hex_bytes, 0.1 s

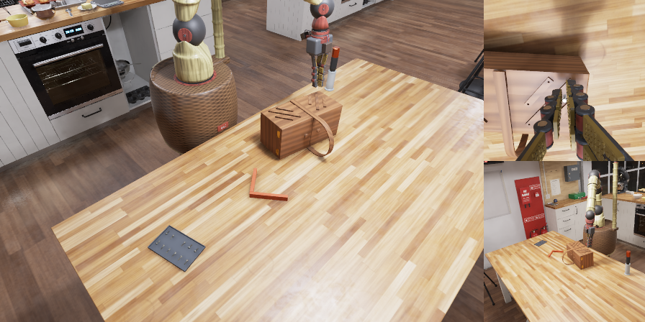R 285 615 1146, 5 100 -8, 80 1 60, 6. Base. Camera 1587, -2 67 74, 100 2 0

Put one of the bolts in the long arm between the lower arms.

80B81582F800800800FFD800800800
